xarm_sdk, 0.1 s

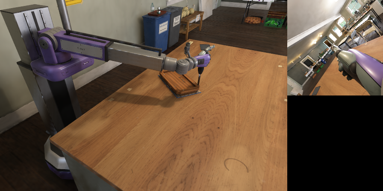R 808 478 243, -34 94 -5, 94 34 3, 0, tips 66 95 79, 22 34 69, 5 33 73, -11 31 73, -28 43 76. Base. Camera 1122 -619 698, -47 67 -58, 83 56 -2
arm.set_servo_cartesian([807.6, 478.0, 242.9, 144.9, -86.6, 144.9])
arm.set_gripper_position(0)
arm.move_thumb(65.8, 94.7, 79.2)
arm.move_index(21.8, 33.8, 68.6)
arm.move_middle(4.9, 33.4, 72.6)
arm.move_ring(-10.9, 31.2, 72.9)
arm.move_little(-28.4, 43.0, 76.2)
base.move(0.0, 0.0, 0.0)

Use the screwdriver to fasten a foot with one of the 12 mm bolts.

arm.set_servo_cartesian([809.3, 479.4, 243.2, 145.9, -86.5, 143.9])
arm.move_thumb(64.5, 95.4, 79.3)
arm.move_index(21.8, 34.5, 64.6)
arm.move_middle(5.0, 34.0, 67.4)
arm.move_ring(-11.0, 31.4, 68.1)
arm.move_little(-28.4, 43.0, 75.5)
base.move(0.0, -0.1, 0.0)
